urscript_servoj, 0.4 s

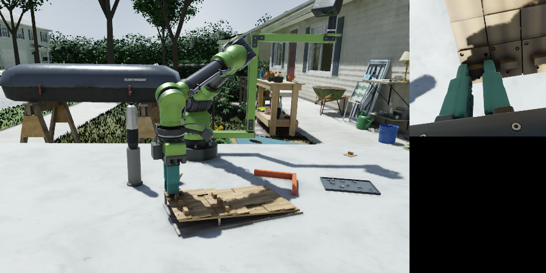R joints -35 56 -65 94 32 79 5, 455 -59 58, 0 0 -100, 95 32 0, 17. Camera 1157 4 359, -97 2 -24, 2 100 1
servoj([-0.6076, 0.9699, -1.1361, 1.6471, 0.5570, 1.3825, 0.0800])
rq_move(209)

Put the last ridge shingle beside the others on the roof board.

servoj([-0.6021, 0.9781, -1.1272, 1.6527, 0.5732, 1.3666, 0.0776])
rq_move(168)
